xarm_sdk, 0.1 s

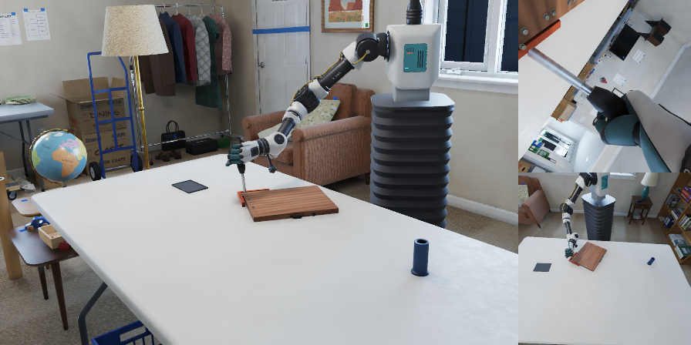R 351 -730 171, 3 -100 -10, 100 3 -1, 0, tips 35 64 103, 20 38 68, 6 37 68, -9 34 62, -23 34 57. Base. Camera 2206 -254 692, -94 -17 -29, -17 98 -4
arm.set_servo_cartesian([351.2, -730.1, 170.9, -175.5, 84.5, 96.0])
arm.set_gripper_position(0)
arm.move_thumb(34.8, 63.9, 102.7)
arm.move_index(19.9, 37.8, 67.9)
arm.move_middle(5.8, 37.0, 67.5)
arm.move_ring(-9.5, 34.0, 61.7)
arm.move_little(-22.8, 34.2, 56.6)
base.move(0.0, 0.0, 0.0)

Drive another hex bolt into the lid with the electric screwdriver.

arm.set_servo_cartesian([345.4, -725.5, 174.0, -205.2, 87.5, 66.4])
arm.move_thumb(34.1, 65.3, 101.9)
arm.move_index(21.1, 45.9, 57.0)
arm.move_middle(6.1, 46.0, 56.5)
arm.move_ring(-10.1, 42.8, 51.4)
arm.move_little(-22.8, 42.3, 51.7)
base.move(0.0, 0.1, 0.0)
